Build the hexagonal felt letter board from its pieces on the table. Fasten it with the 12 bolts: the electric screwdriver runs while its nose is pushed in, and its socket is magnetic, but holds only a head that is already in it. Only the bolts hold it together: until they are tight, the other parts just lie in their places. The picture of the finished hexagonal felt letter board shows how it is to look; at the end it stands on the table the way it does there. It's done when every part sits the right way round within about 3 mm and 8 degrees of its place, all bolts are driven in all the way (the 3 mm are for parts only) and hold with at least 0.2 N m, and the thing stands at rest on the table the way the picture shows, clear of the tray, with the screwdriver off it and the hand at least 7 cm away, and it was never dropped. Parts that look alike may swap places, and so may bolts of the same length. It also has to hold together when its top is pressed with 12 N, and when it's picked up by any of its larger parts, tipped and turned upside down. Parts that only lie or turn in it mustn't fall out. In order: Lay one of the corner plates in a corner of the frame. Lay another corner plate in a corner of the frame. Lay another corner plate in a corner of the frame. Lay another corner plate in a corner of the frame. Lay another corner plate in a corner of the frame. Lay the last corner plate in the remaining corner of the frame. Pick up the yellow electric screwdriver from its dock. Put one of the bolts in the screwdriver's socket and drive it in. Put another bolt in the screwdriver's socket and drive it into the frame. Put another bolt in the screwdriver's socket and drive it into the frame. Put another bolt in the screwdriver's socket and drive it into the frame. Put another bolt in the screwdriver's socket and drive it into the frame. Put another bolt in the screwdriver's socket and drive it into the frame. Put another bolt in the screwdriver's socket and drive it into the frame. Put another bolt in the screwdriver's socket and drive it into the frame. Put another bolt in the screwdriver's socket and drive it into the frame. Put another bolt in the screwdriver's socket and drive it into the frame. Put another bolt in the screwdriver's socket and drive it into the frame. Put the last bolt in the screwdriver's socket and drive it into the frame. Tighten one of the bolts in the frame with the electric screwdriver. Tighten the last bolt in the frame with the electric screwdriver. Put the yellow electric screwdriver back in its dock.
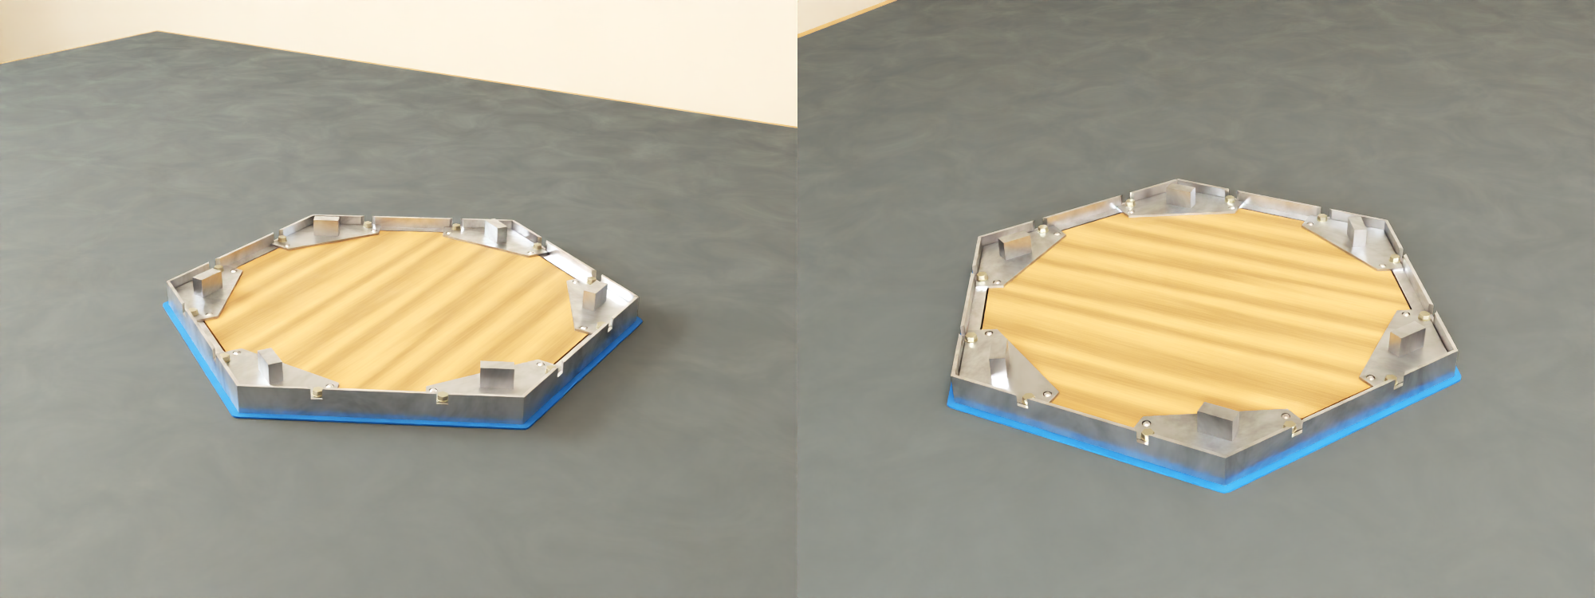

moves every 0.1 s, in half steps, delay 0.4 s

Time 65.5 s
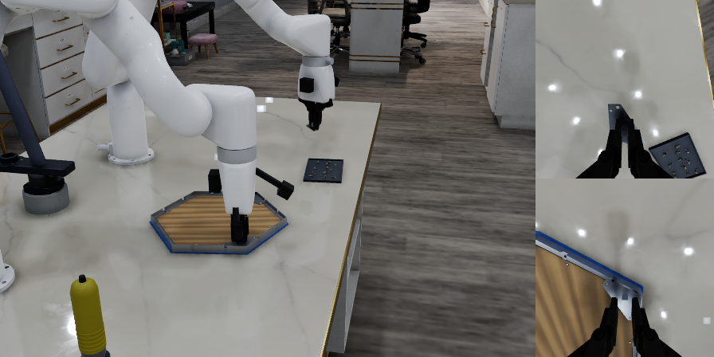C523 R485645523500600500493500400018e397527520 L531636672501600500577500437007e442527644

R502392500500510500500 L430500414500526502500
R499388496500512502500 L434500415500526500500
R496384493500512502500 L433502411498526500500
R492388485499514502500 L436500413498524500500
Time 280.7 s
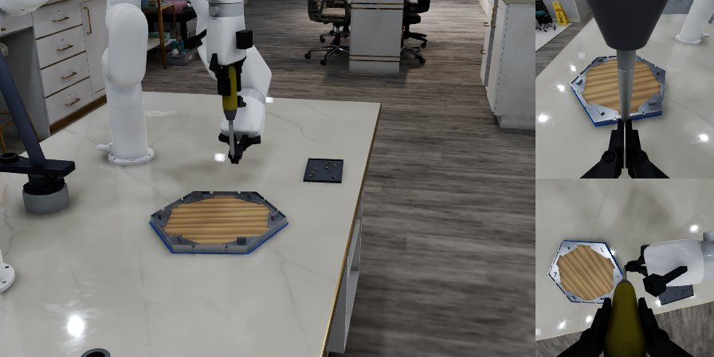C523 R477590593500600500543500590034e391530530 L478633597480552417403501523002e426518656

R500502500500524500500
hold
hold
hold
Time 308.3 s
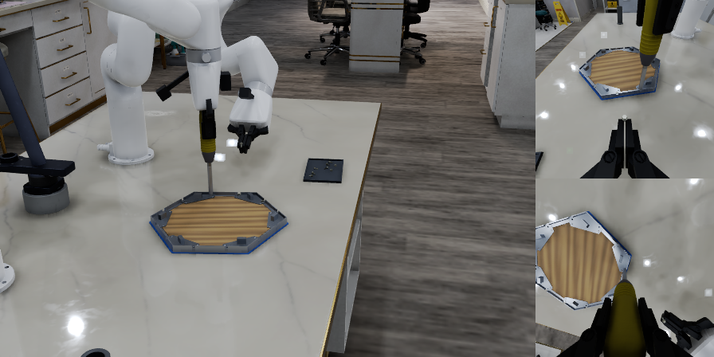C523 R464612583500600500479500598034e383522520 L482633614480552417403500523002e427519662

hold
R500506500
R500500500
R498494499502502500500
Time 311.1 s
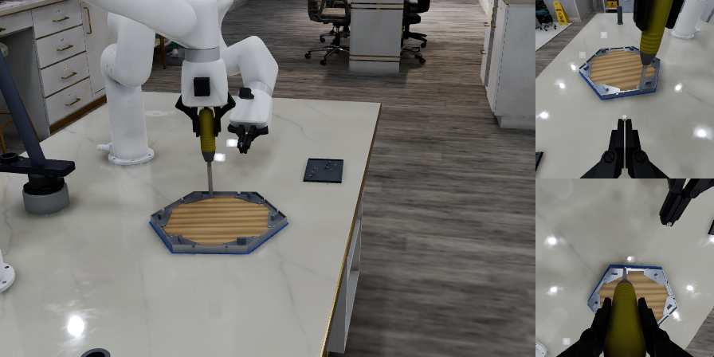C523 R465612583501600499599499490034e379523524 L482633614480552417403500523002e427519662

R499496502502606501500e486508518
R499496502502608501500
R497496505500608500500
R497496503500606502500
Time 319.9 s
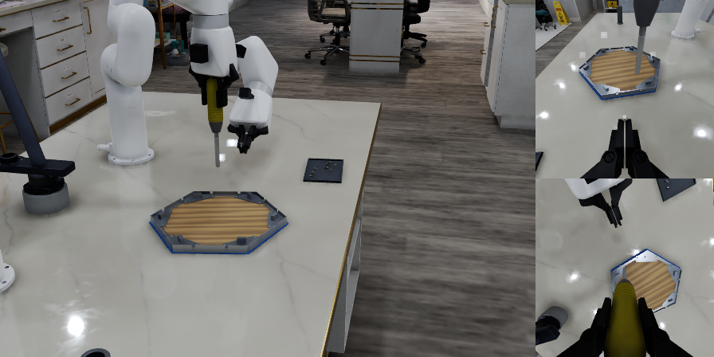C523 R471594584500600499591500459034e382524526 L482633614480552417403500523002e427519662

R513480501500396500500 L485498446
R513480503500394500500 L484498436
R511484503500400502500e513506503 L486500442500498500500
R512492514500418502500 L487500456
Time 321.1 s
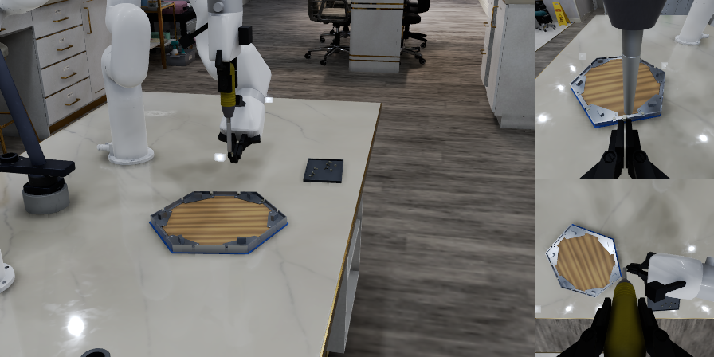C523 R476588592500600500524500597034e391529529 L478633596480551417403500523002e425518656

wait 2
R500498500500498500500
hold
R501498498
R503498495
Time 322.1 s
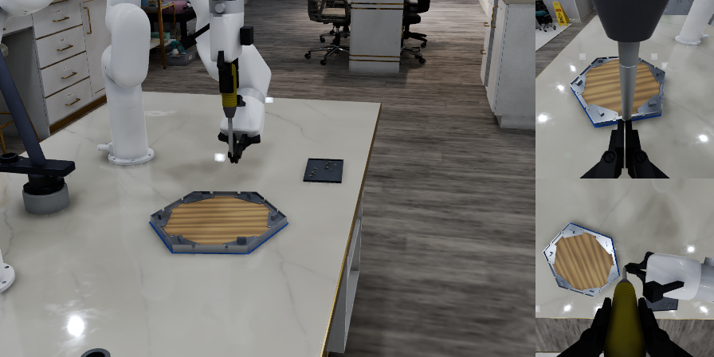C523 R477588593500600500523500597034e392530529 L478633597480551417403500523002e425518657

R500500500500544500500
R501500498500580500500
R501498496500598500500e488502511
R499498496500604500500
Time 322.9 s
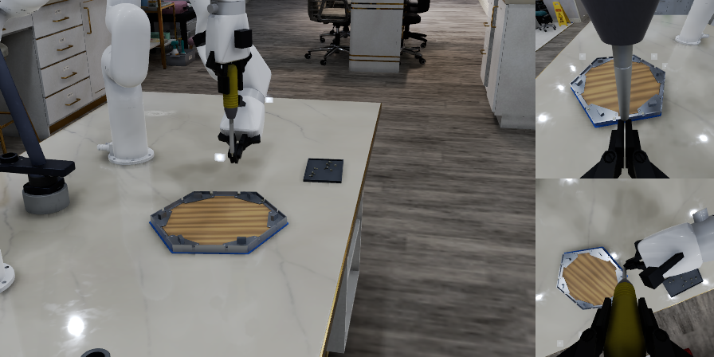C523 R478589592500600501579500561034e390530531 L478633597480551417403500523002e425518657

R500498502498430500500e504500499
R502496501500426500500
R500496502500424500500
R500498502500426500500
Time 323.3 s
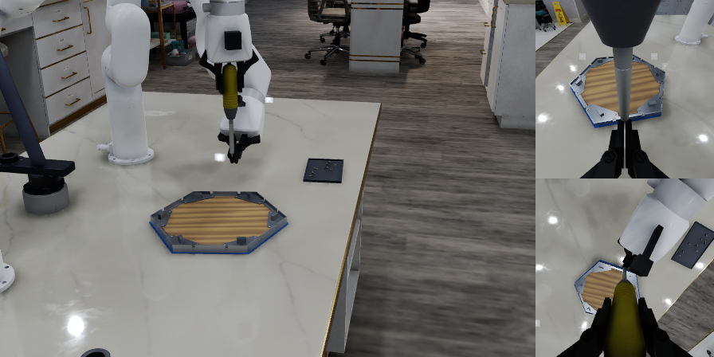C523 R478589592500600500594500534034e390530532 L478633596480551417403500523002e425518656

R499498502500424500500
R499498504500426500500
R499498504500434500500e502500500
R500498500500502500500 L500500500
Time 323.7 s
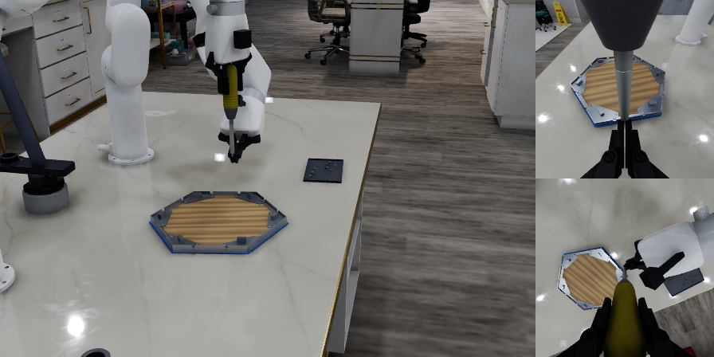C523 R478589592500600500562500578034e391530531 L478633597480551417403500523000e425518657

hold
hold
hold
hold
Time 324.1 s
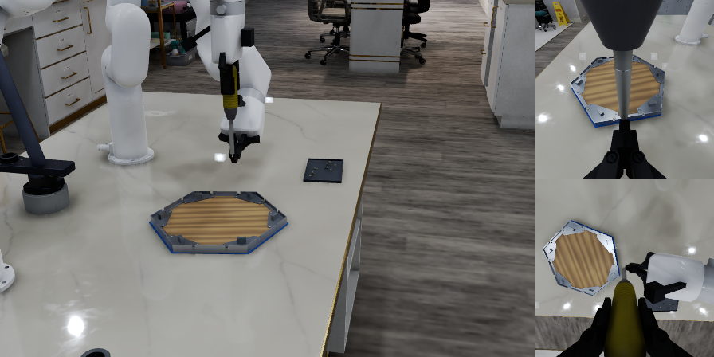C523 R477589593500600499520501598034e392530530 L478633597480552417403500523000e425518657

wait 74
L500500500500500500514
L500500500500500500512
hold
hold
hold
hold
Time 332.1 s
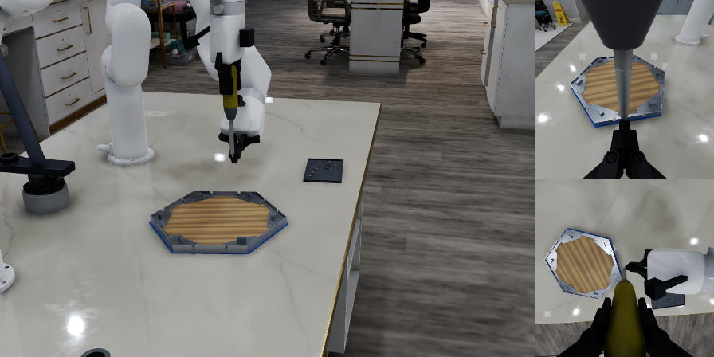C523 R477589593500600499533501594034e392530530 L478633597480551417403500523000e425518657

hold
hold
hold
hold
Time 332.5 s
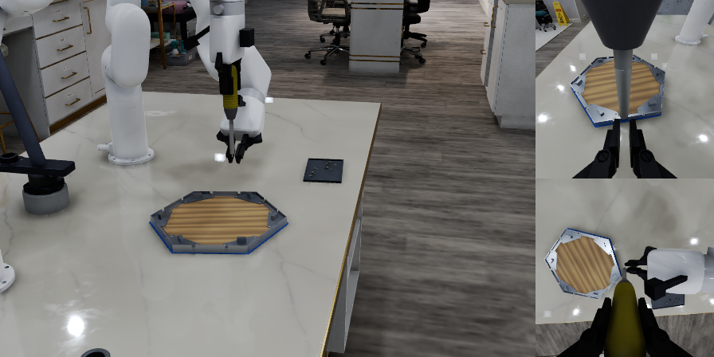C523 R477589593500600499533501594034e392530530 L478633597480551417403500523012e425518657

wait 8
R499496494 L502500508
R497494486 L504500517
R490494476500496500500 L510500541
R479500466500490500500 L516500564502498501496
R460514464502478500500 L533502576512488516500
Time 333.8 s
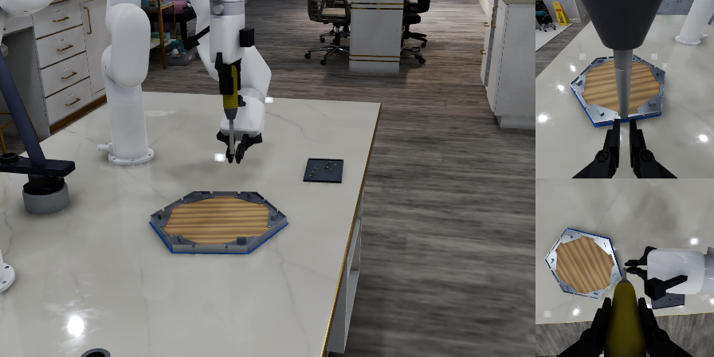C523 R477589593500600499533501594034e392530530 L478633597480551417403500523012e425518657

R439526468502464500500 L548502571525478537500
R421536470500456500500 L558502552535466551500
R414538467500452500500 L560500529543458558500
R425536469500456502500 L556500511545454557500
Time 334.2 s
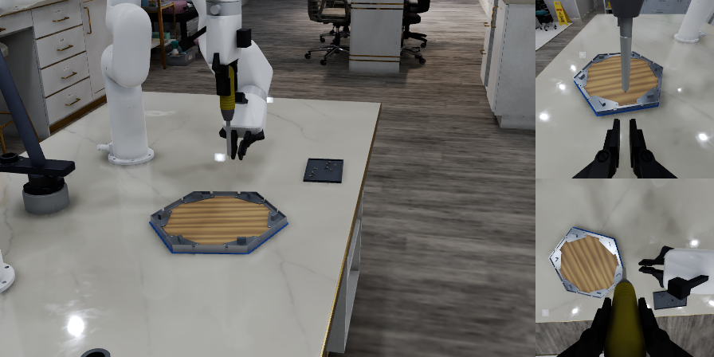C523 R474589587501600499528500596034e387524523 L480633607481553417402498521012e425518659

R438534474500460502500 L558500511546450553500
R453538483500470502500 L556500511545446551500
R470540487500482500500 L562498508547442548500
R487534491 L560500508546440544500
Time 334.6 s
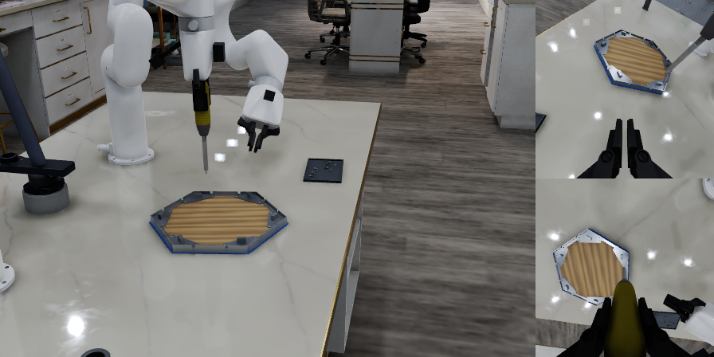C523 R458597580501600500496500600034e378517509 L493633616479566428409460490006e429520660

R497522495500498500500 L559500506547438540500
R500510498 L560498508548438536500
L558498511547436534500
L559498513546432530500
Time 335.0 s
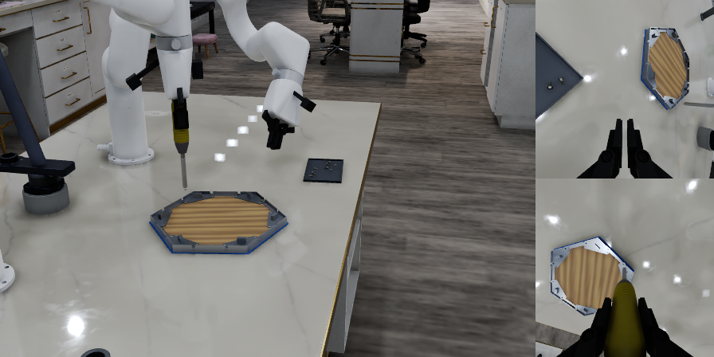C523 R450605576500600501477499597034e376516504 L504633618478578442437443447006e432521659

L559502513547432526500
L556508509546432522500
L549514509543438516500
L539528507533450510500
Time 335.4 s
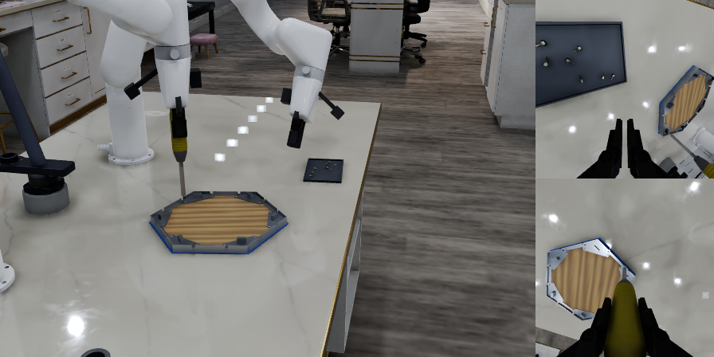C523 R449608575500600501477499597034e376516504 L517633620477589461486457411006e440525656

L524544505520470505500
L511548503511486502500
L504532501
L502514500
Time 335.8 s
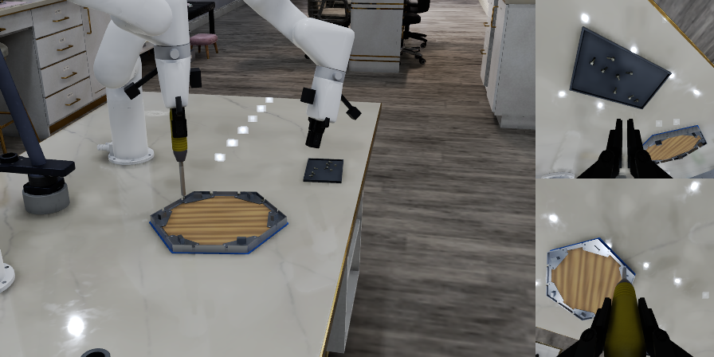C523 R449608576500600501477499597034e376516504 L529635623477595480537490408006e448530650

hold
hold
hold
hold
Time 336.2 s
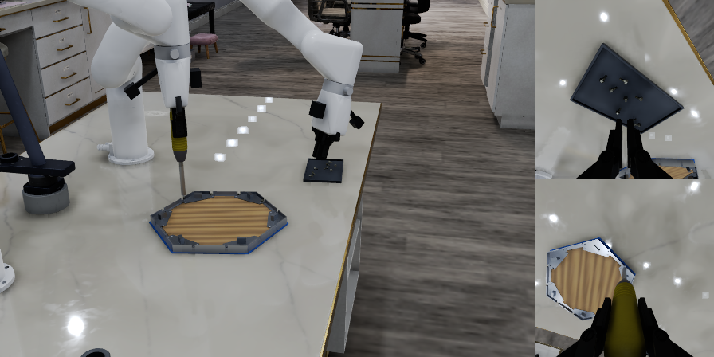C523 R449608576500600501477499597034e376516504 L533643623477596486550500413006e453535648

hold
hold
hold
hold
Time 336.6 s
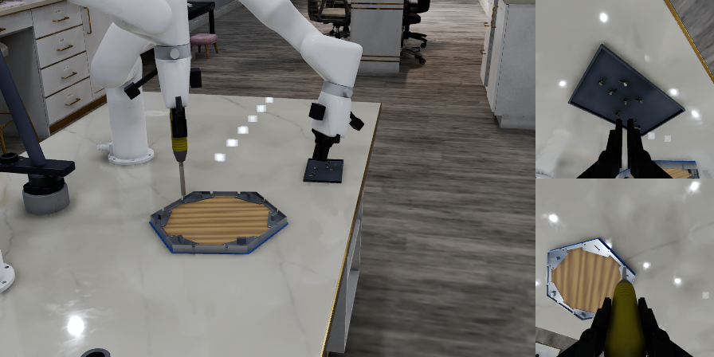C523 R449608576500600501477499597034e376516504 L532644623477596486550499413006e453535648

hold
hold
hold
hold
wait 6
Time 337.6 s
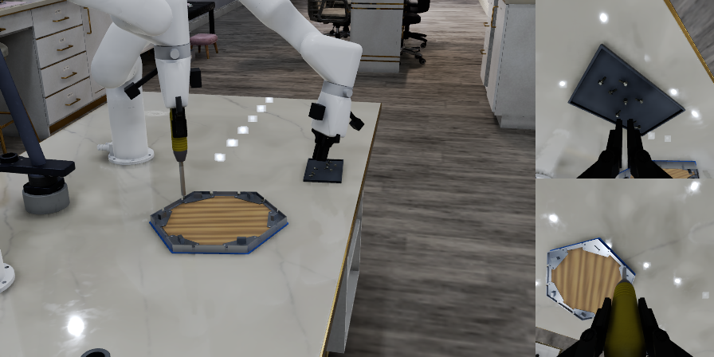C523 R449608576500600501477499597034e376516504 L532644623477596486550499413006e453535648

hold
hold
hold
hold
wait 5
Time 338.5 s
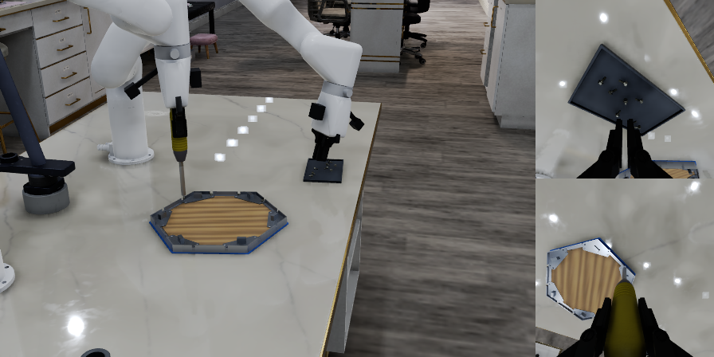C523 R449608576500600501477499597034e376516504 L532644623477596486550499413006e453535648

hold
hold
hold
hold
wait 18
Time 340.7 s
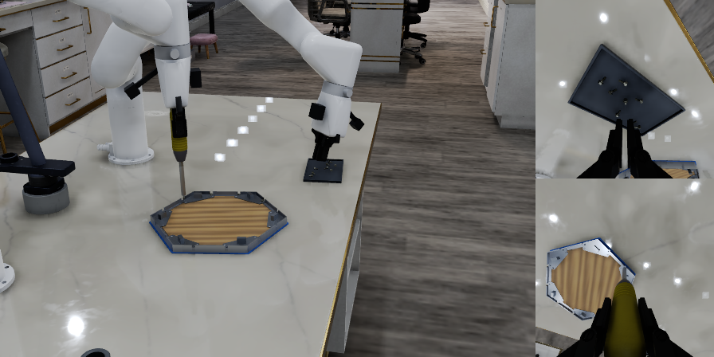C523 R449608576500600501477499597034e376516504 L532644623477596486550499413006e453535648

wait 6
R501500498 L502508501500498500500
R501504498 L507516502500496500500
R501504498 L507524504500494502500
R501504498 L509524504500494500500
L505522503
R500502498 L500516500
R500502500 L501508498
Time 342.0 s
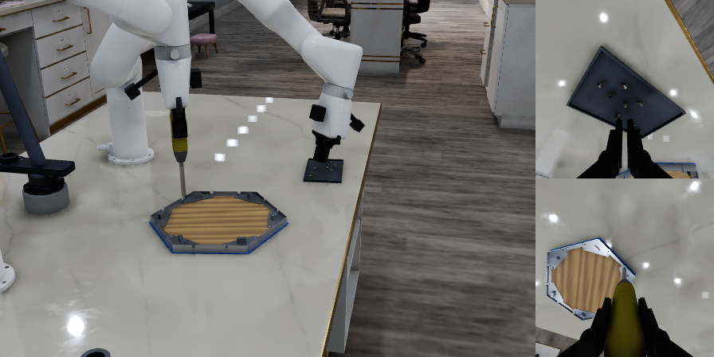C523 R449609575500600501477499597034e376516505 L533646624477596486551500414006e454536648

hold
R500502500
hold
hold
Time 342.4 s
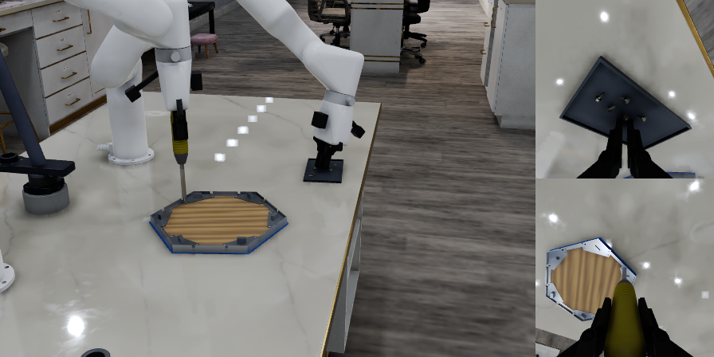C523 R449610575500600501477499597034e376516505 L534650624477596485553500415006e456538648

hold
hold
hold
hold
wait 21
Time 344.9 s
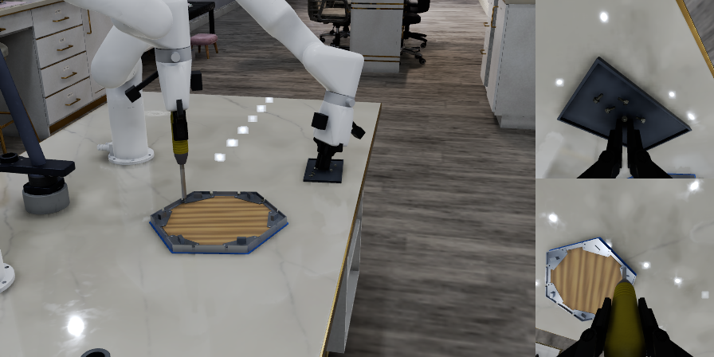C523 R449610575501600501477499597034e376516505 L534650624477596485553500415006e456538647

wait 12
L500502500498500500495
R498498500
R498494500
hold
R500496502
hold
R500500502
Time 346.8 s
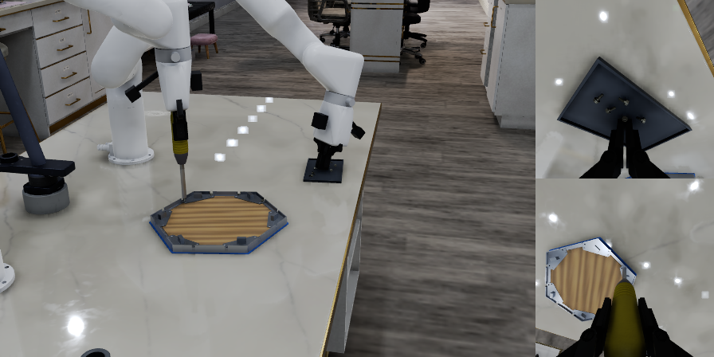C523 R449610575500600501477499597034e376516505 L534650624477596485553499415002e456538648

R500502502
hold
R500502500
hold
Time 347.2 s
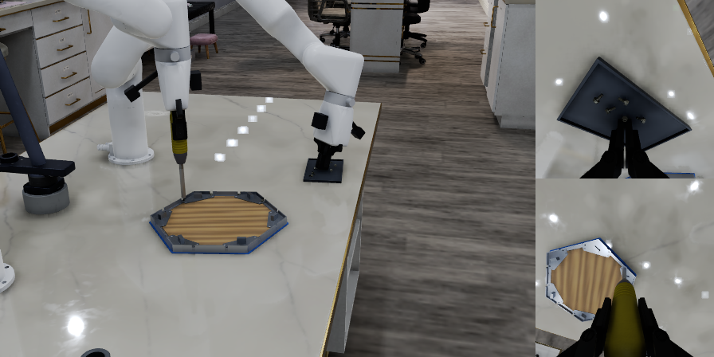C523 R449610575500600501477499597034e376516505 L534650624477596485553499415002e456538648

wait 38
R500500500 L500496500
R500498502 L500488498
R500496502 L501468498
L501444498500502500500
R500498502 L493428498493512498500
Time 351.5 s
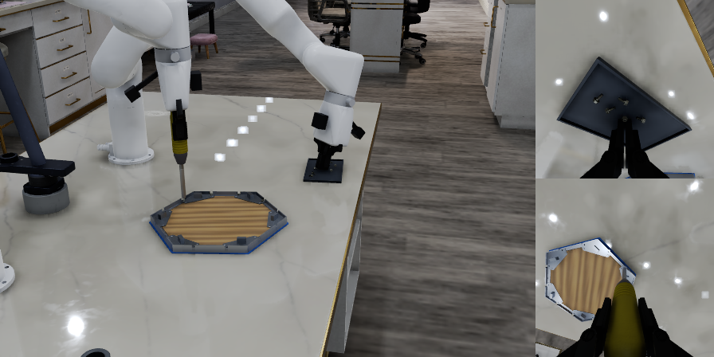C523 R449610575500600501477499597034e376516505 L534650624477596485553499415002e456538648

R502500500 L472436494478534493500
L453456493464554488500
R500500498 L444480489459562483500
R500500498 L443494487456564480500
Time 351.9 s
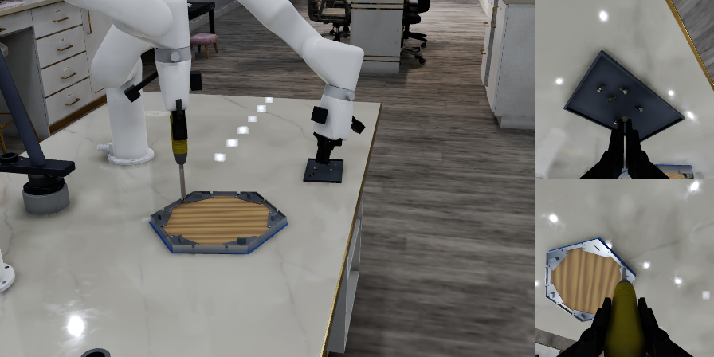C523 R449610575500600501477499597034e376516505 L534644624477596485553499415002e454536648

L441502487455566476500
L446500490457562474500
L442498489455564468500
L442500491457560465500
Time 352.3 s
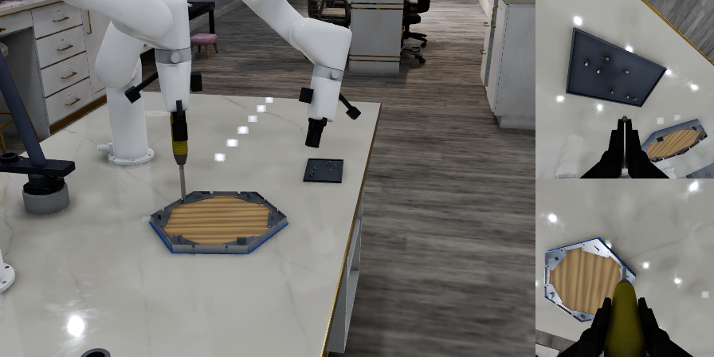C523 R449610575500600501477499597034e376516505 L524634621478593469513472405002e443527654

L443498493458558461500
R500498500 L442498491457558459500
L444500491457556457500
L444502489458554455500
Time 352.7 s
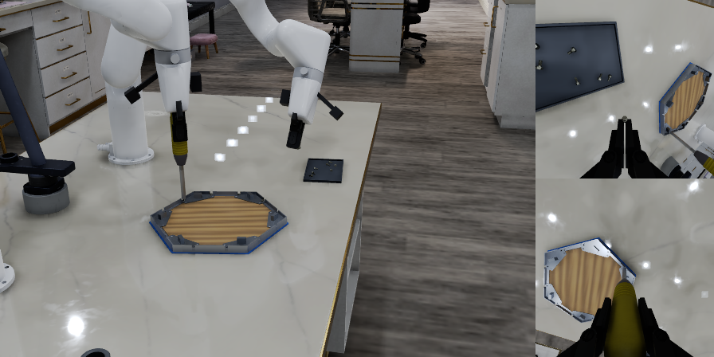C523 R449610575500600501477499597034e376516505 L513634619478586453469449420002e437523657

L443500487457550451500
L445498487459548448500
L448500490461542450500
L454500490464536455500
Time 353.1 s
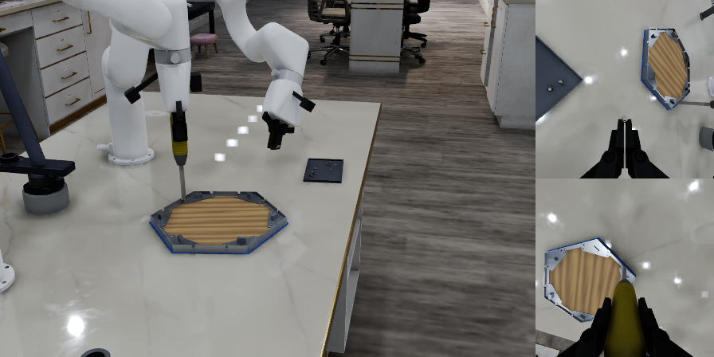C523 R449610575500600501477499597034e376516505 L501633617479575437426446460002e431521659

L459500491470530460500
L472500494478520470500
L481500498487514481500
L492500500493508487500
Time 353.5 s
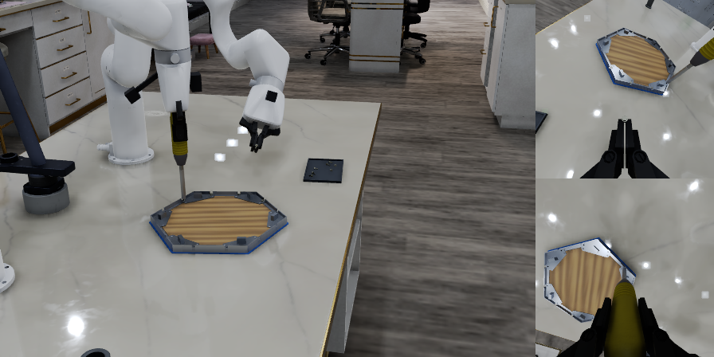C523 R449610575500600501477499597034e376516505 L489633615480562424404473503002e427519660

hold
L498500500
hold
hold
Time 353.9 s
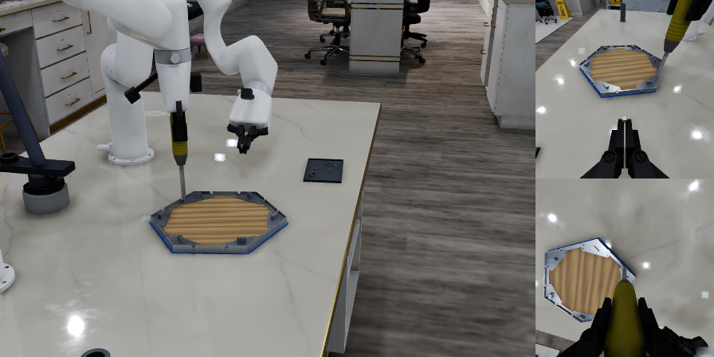C523 R449610575500600501477499597034e376516505 L482633614480553417402498522002e427519662

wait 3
R500500500
R500504500
R500506500
R500504500
hold
